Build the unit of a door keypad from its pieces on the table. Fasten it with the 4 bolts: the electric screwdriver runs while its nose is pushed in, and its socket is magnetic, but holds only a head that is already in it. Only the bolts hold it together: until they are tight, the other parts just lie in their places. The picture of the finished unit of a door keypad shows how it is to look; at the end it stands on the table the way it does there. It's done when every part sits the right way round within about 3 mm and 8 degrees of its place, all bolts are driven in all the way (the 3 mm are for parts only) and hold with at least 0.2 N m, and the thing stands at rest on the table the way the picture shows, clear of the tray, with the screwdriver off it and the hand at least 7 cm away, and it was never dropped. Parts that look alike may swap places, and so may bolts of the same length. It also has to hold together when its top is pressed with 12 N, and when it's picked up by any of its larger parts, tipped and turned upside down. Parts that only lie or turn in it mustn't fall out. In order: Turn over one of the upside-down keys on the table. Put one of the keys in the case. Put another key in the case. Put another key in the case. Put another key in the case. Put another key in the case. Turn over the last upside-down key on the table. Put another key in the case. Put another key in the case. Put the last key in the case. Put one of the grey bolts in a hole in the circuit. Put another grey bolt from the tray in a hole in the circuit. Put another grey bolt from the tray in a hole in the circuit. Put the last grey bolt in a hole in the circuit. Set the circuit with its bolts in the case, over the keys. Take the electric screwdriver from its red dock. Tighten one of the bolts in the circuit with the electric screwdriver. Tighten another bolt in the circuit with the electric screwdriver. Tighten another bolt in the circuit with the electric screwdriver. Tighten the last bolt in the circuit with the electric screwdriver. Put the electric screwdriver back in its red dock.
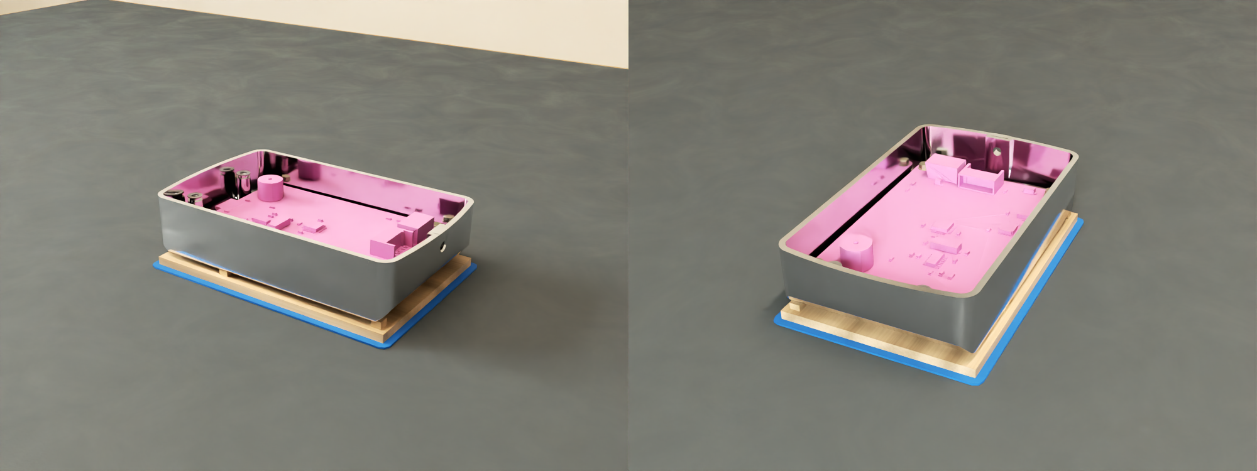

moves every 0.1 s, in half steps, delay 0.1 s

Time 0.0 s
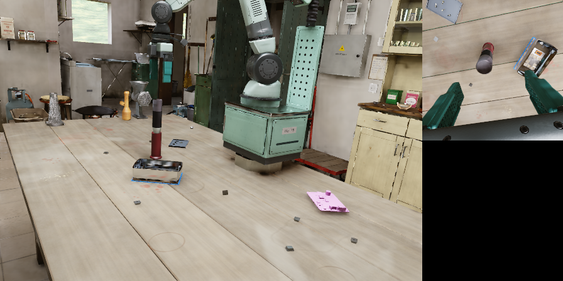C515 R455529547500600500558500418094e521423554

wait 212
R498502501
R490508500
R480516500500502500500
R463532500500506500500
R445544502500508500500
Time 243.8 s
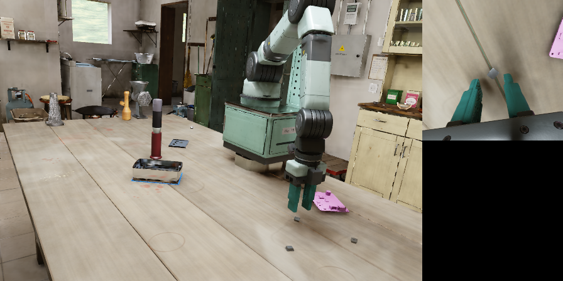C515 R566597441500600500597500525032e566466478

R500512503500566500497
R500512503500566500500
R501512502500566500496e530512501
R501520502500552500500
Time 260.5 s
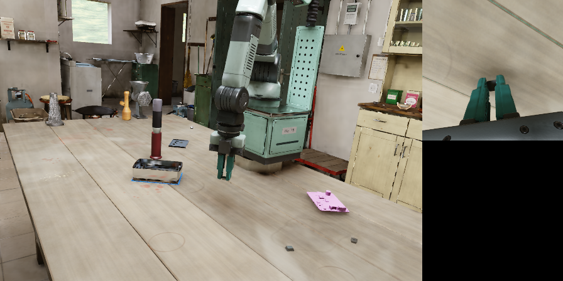C515 R508588471500600500597500476014e523452493

R402496548500488500500
R402496546500490500500
R402496548501490502500
R402496548501488502500
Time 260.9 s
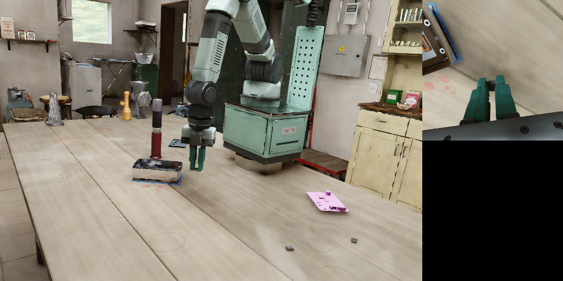C515 R490587480500600500599500483014e507452502

R402496548500488500500
R403496550500490500500e445508547
R406500548500490500500
R414510545500490500500
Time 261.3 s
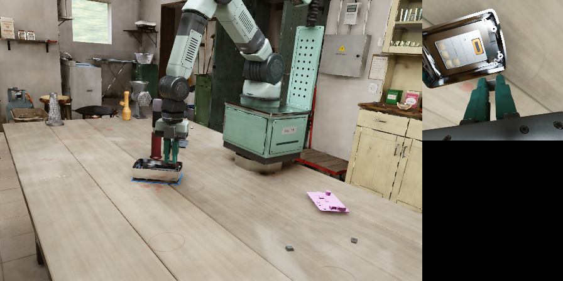C515 R469586491500600500600500491014e495454512

R439538532500492500500
R468558518501496502500
R486556508501498502500
R496536501
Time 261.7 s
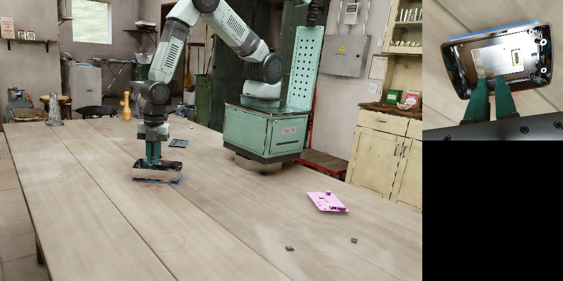C515 R458595497500600500600500496014e486463514

R499518498
hold
R500500500
hold
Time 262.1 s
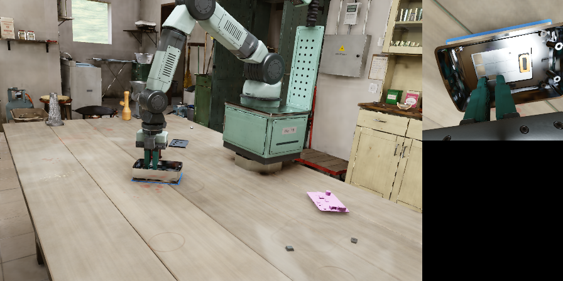C515 R458598497500600500600500496014e485465514

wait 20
R500502500
R501506502
R501510502
R501514502
R501514502
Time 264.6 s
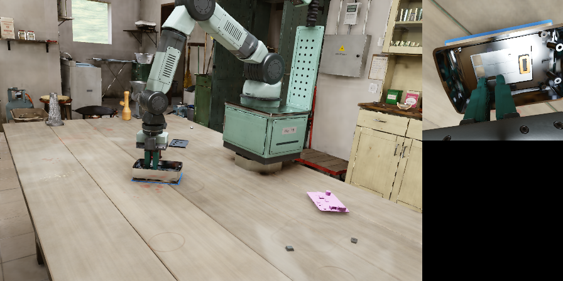C515 R458600497500600500600500496014e484466513

hold
hold
hold
hold
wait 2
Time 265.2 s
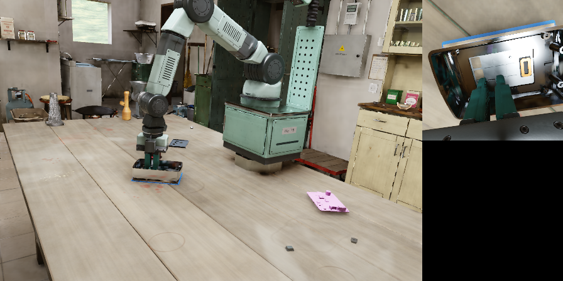C515 R458601497500600500600500496014e484467513

hold
hold
hold
R499500498
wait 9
R500500500500500500514
R500500500500500500505
hold
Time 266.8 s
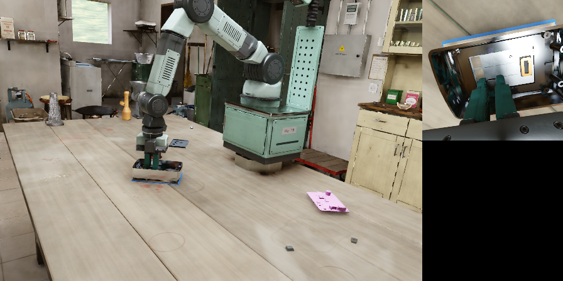C515 R458601497500600500600500496024e484467513

hold
hold
hold
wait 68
R500496500
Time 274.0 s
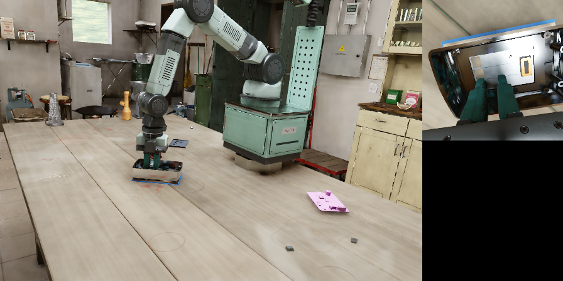C515 R458601497500600500600500496019e484467513

R500484500
R500464500
R500438500
R510426493500498500504
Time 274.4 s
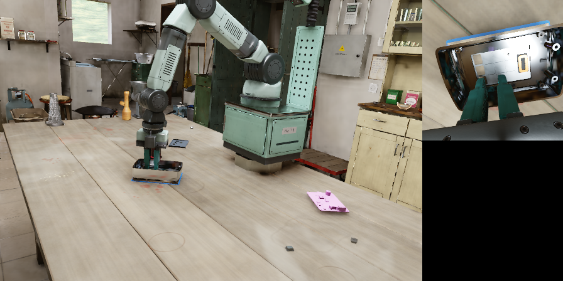C515 R458593497500600500600500496019e487461515

R537442469499494498500
R561464441500490500500
R573488430500490500500
R574498425500488500500
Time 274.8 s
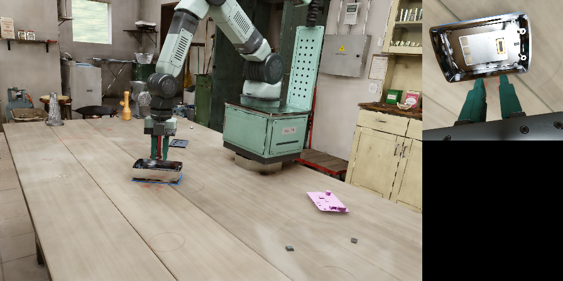C515 R469585487500600500600501502023e497453511

R575504426500488500500
R575506426500488500500
R575506429500488500500
R573504430500488500503
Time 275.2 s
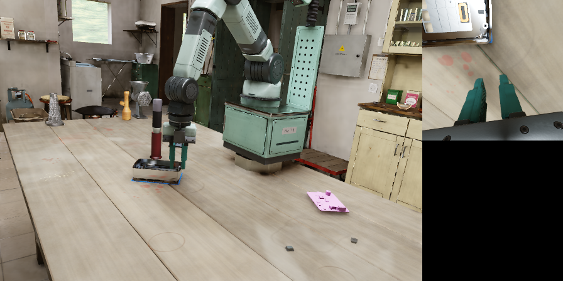C515 R484586471499600500599501511023e507454500

R575502429499488498500
R575502426499488498504e557510456
R573502430500490500500
R576502428500488500500
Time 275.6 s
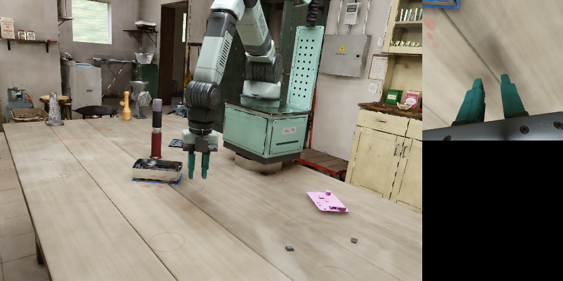C515 R502586454500600500598500521027e519456490

R575504429500488500500
R575504429500488500503
R576504428500488500500
R575504429500488500500
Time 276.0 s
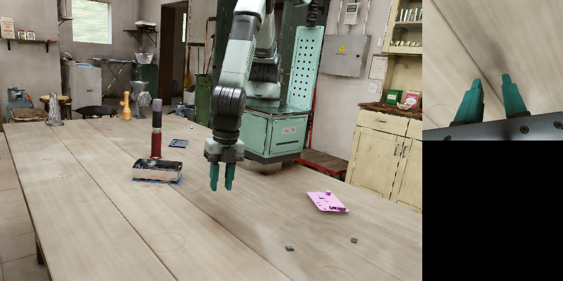C515 R516587440500600500596500528030e531460483

R575504429500488500500
R575502429499488498503
R576502428499488498500
R576502428500488500500
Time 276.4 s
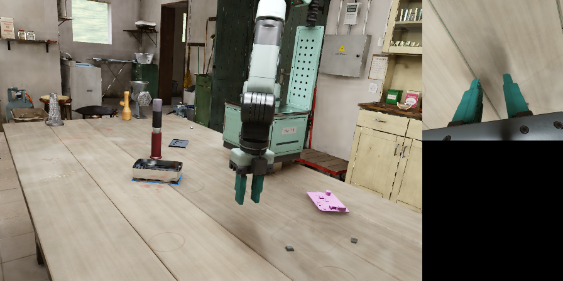C515 R532588425500600500593500537033e540467477

R577504425500488500500
R574510428500490500503
R564520439498490501500
R554528452498490501500
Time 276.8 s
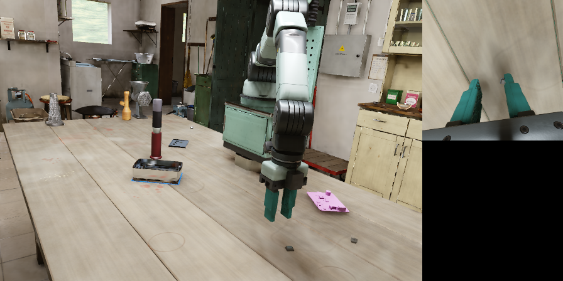C515 R549591409499600500589500545036e550478471

R531528471
R515524487499498498500
R505514496
hold
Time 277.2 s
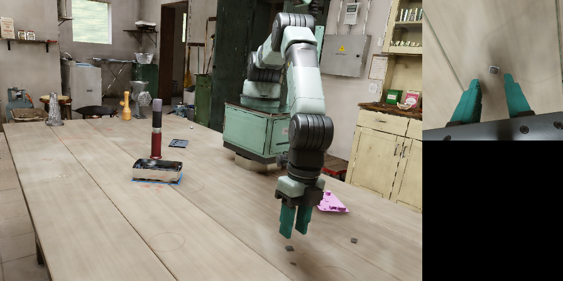C515 R552595406500600500589500547036e552484469

hold
hold
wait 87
R500500500503496500500
R500500500508490504500
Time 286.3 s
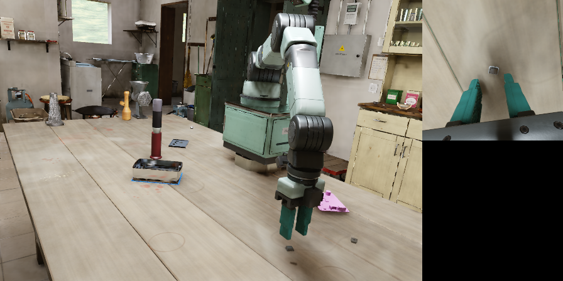C515 R552595406500600501588500547036e552485469

R500500500514480509503
R501500502523466518500
R501502502529456523495
R502504503531450529500
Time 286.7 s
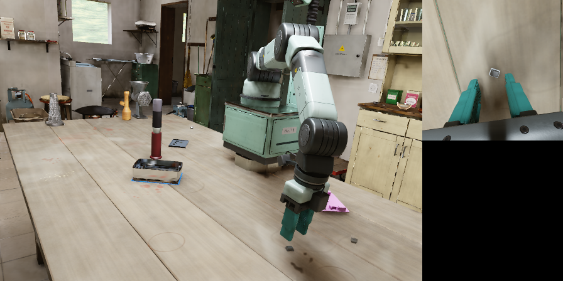C515 R552595406484597517572500569039e557495467

R501504504529450533500
R502504503527448537500
R501504502524446540500
R501504502519446540500
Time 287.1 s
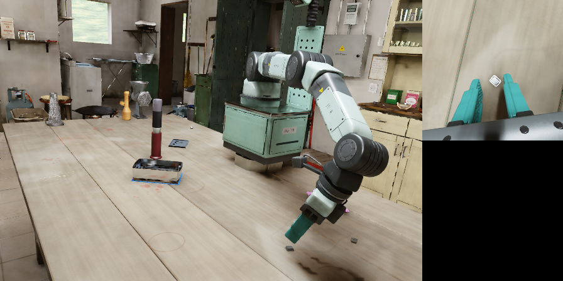C515 R552595407451584521540500592034e569510467

R502502503516448543500
R502502503510448545500
R500502503505448545497
R500502503503448545507
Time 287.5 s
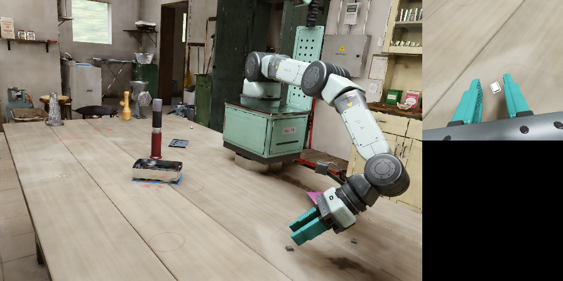C515 R552596407422562502503500600034e583513471

R497512502500456537500
R491530501498474521500
R490534500498488511500
R494522499
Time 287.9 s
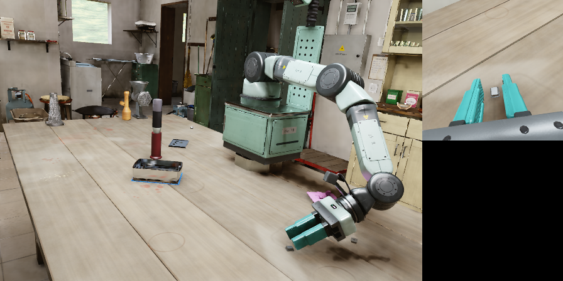C515 R551601407414550488486500599031e592517475

R499510498
R497506500
R499504498
hold
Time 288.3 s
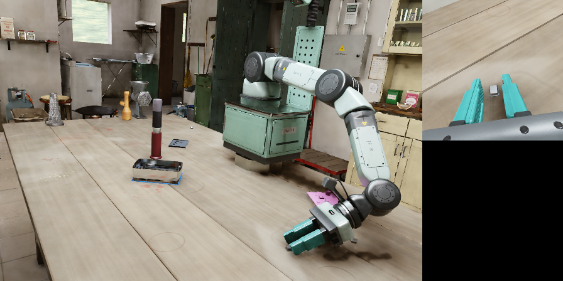C515 R551602407414550487485500599031e591519475

hold
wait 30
R500502500500498500480
hold
hold
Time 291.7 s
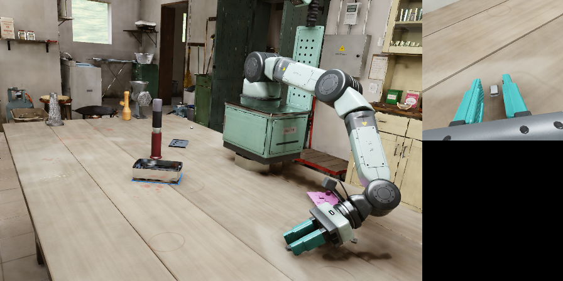C515 R551602407414549487485500599020e592519475

hold
hold
hold
R500502500499500498496
R500502500499500498505
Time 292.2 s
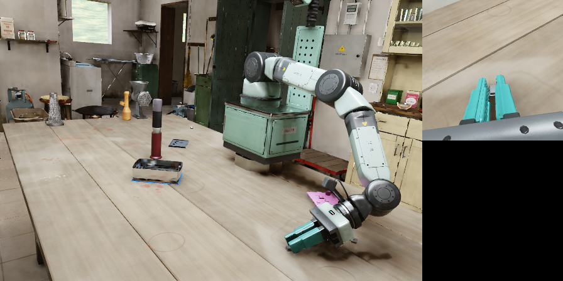C515 R551602407414550487485500599014e592519475

hold
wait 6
R500498500500500497500
R498492501503500493500
R496488501503502483500e496456495
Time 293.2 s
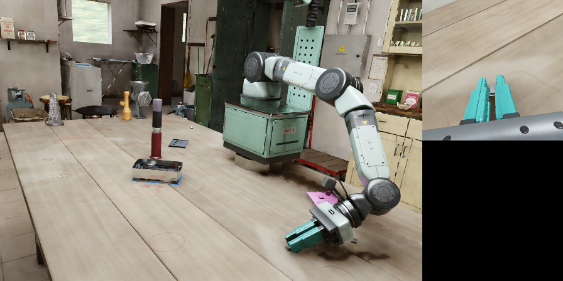C515 R551602407415552487484500599014e592516475

R496492501505502467500
R494496499508500450500
R493498500511500440500
R493498500511500436500
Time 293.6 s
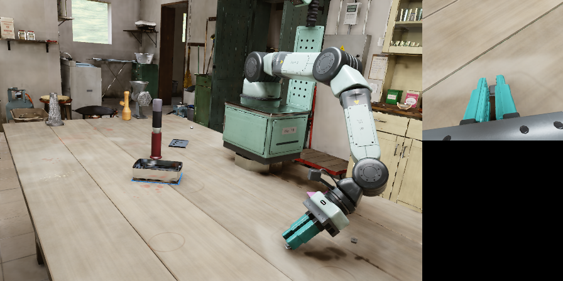C515 R549600407441580491485499599014e582499471

R497500500509500434500
R497502500511500433500
R496504498511500433500
R496506498511500433500
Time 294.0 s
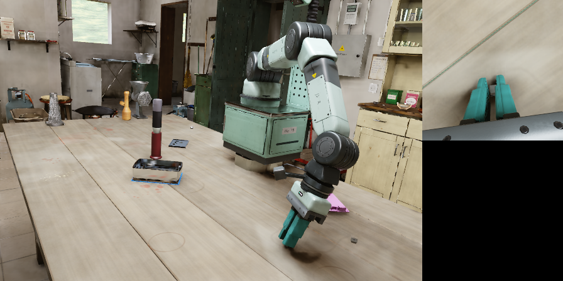C515 R549601407479598497485499599014e554488468

R499508498509500434500
R500510500509500434500
R502510499510500439500
R499508498508500450500
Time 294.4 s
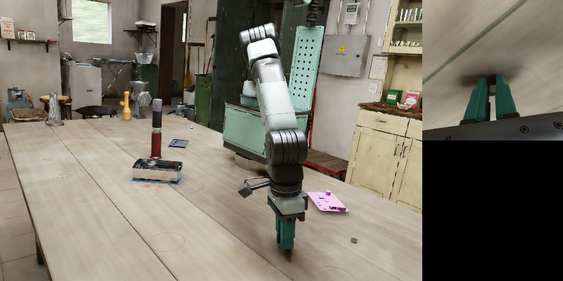C515 R549603407524597504485500599014e526497470

R497506500506500464500
R498504501504500478500
hold
R500500500500500497516
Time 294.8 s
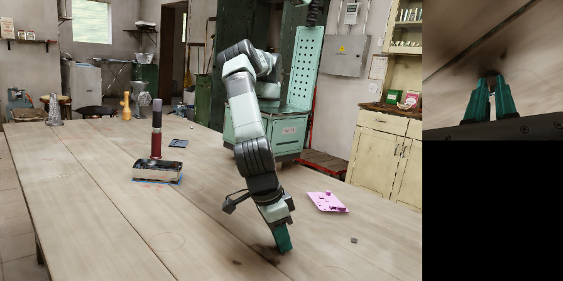C515 R549603407541591507484500599014e519506472

R500500500
hold
hold
hold
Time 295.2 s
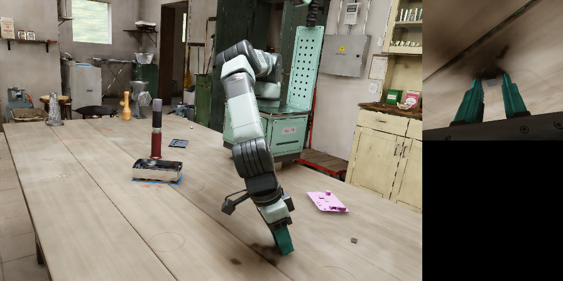C515 R549603407542591507484500599030e519506472

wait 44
R500500500499500506500
R500500500497500517503
R500502500495500533500
R500502500492498547500
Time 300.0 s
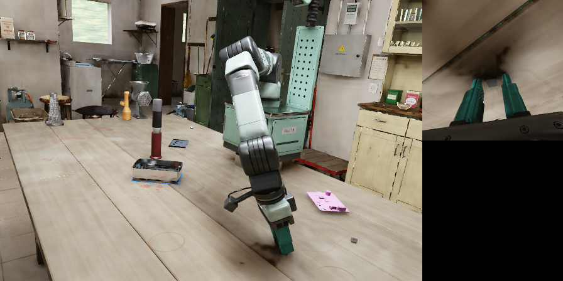C515 R549604407530595505484500599033e524500470

R500502500492498547495
R499502498493498542500
R499504498495500528500
R502506499
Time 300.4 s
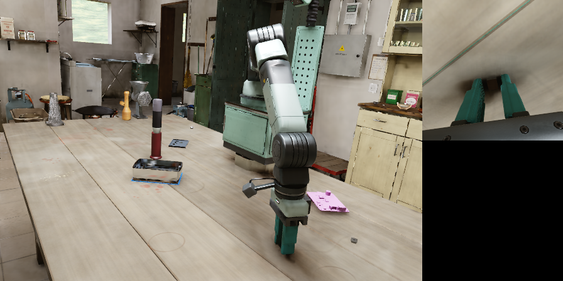C515 R549604407501600500483500599028e539493468

R499506498500500503500
R500506500
R500504500
hold
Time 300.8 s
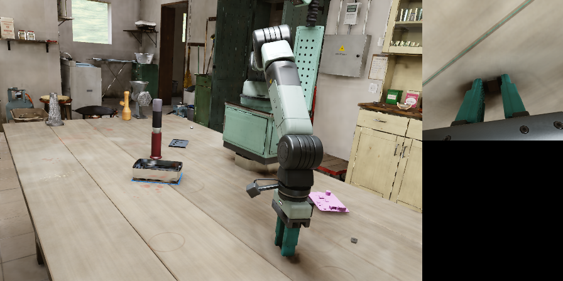C515 R549605407500600500483500599028e540493468

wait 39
R500500503
R498496501
R498494501
hold
R500498500
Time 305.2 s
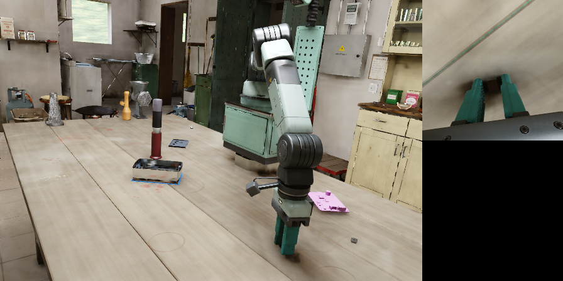C515 R548604407500600500483500599028e539492468

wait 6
R500500500500500500483
hold
hold
hold
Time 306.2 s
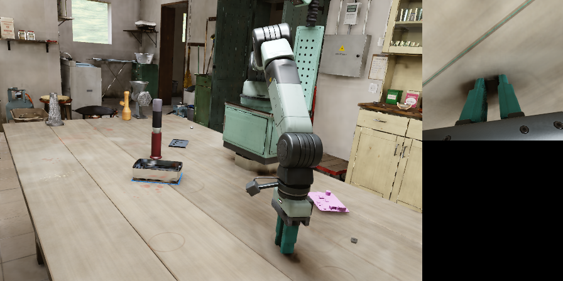C515 R548604407500600500483500599014e539492468

hold
hold
R500500500500500500496
R500500500500500500505
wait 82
R500494500
R498482501
R495464504500504500500
R488444514500508500500
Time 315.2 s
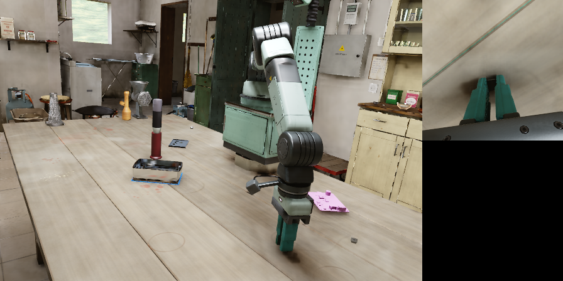C515 R548602407500600500484500599014e539489469

R474440529500514500500
R452454549500526500500
R435472567500534500500
R426484575502538499500
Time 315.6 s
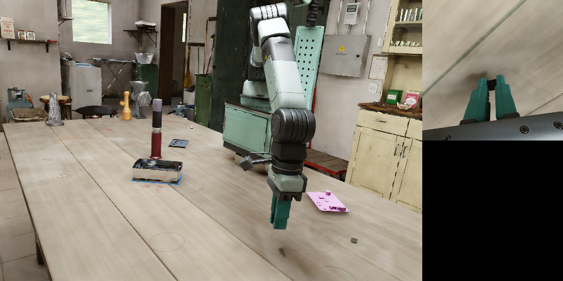C515 R541591415500600499498501600014e534474475

R426492575503538500500
R427496577501538502500
R427496577500538500500
R430496575502538499500
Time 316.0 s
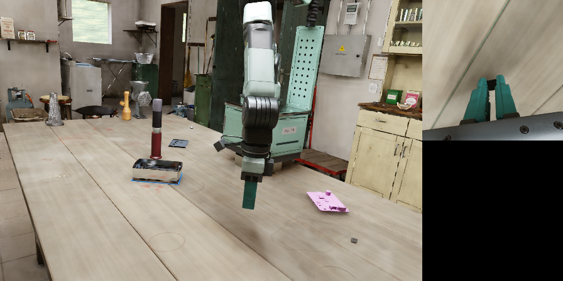C515 R525589431500600500526501596014e526465482

R430496575502538499500e472470530
R429496573500538500500
R431496572500538500500
R430496575501538502500
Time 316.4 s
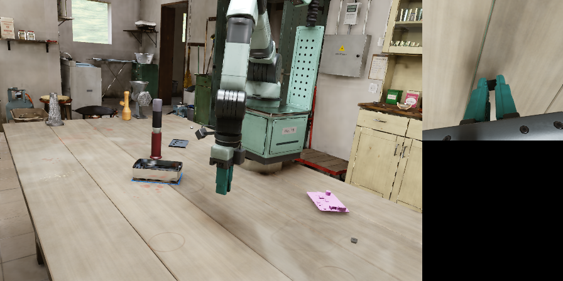C515 R508589449500600499555500583014e519459489

R430494575501538502500
R430496575502538499500
R429496573502538499500
R429496573500538500500
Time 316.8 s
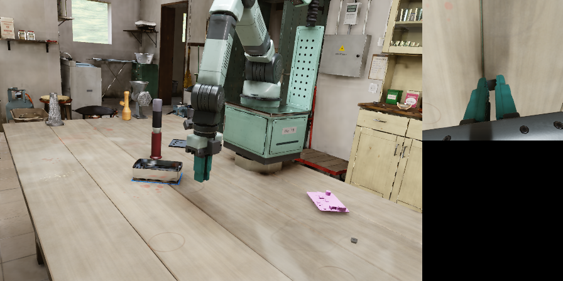C515 R496588463500600500574500567014e510455496

R424496576501538502500
R428496574500536500500
R428496574500538500500
R428496571500538500500
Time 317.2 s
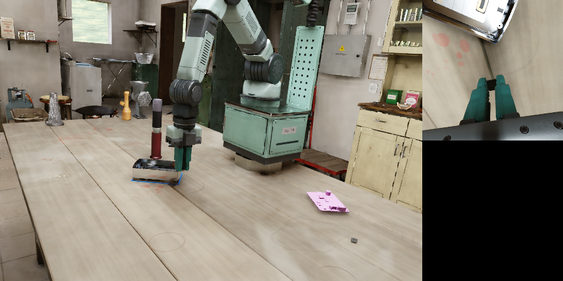C515 R480587479500600500590500544014e500454506

R430498570500538500500
R428496571500538500500
R428498574500538500500
R425502574501538502500
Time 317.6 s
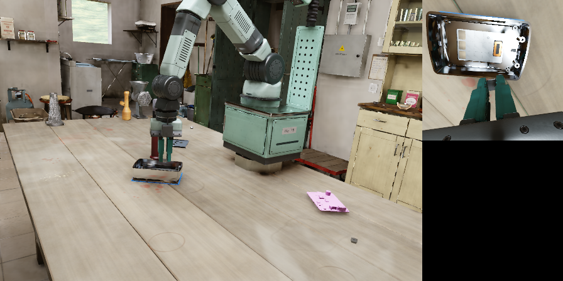C515 R463586496500600500599500514014e492454517

R437520563501532502500
R462546540500520500500
R486558518500510500500
R496550505
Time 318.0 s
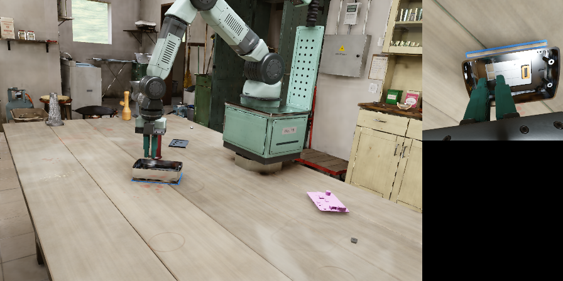C515 R454592506500600500600500498014e483461521

R498530501
R500512500
hold
hold
